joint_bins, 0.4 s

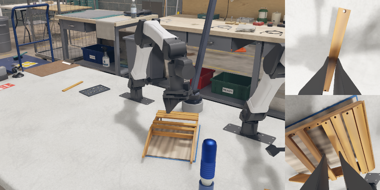R joints 64 25 79 70 87 -41, 244 33 99, 0 14 -99, -97 -26 -4, 24. L joints -46 29 83 58 84 68, 397 563 62, 20 6 -98, -90 -39 -21, 15. Camera 1151 657 618, -71 -59 -38, -64 77 -2

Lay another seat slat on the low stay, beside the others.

111 117 137 88 106 190 82 145 109 161 88 107 134 18
